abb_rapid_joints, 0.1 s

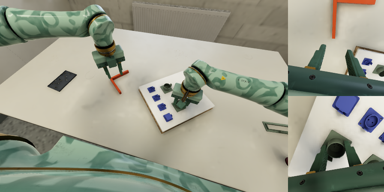R joints 84 29 -89 108 -141 106 52, 446 -92 54, 1 0 -100, 10 99 0, 38. L joints 108 53 -100 113 -120 101 69, 470 239 152, 1 0 -100, 64 -77 0, 46. Torso joints 254. Base. Head 15 58. Camera 169 18 514, 51 14 -85, 26 -97 0
T_ROB_R: MoveAbsJ [83.7,29.1,-89.4,108.3,-141.1,105.9,52.1], vmax, fine, tool0;
T_ROB_R: g_MoveTo 37.6;
T_ROB_L: MoveAbsJ [107.8,52.9,-100.2,113.4,-119.7,100.7,68.7], vmax, fine, tool0;
T_ROB_L: g_MoveTo 45.9;
Set_torso [253.9];
Set_base [0.0,0.0,0.0];
Set_head [14.9,58.0];

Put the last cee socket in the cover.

T_ROB_R: MoveAbsJ [83.4,29.1,-89.5,108.1,-141.3,105.6,52.1], vmax, fine, tool0;
T_ROB_R: g_MoveTo 34.0;
T_ROB_L: MoveAbsJ [107.8,52.9,-100.2,113.4,-119.7,100.7,68.6], vmax, fine, tool0;
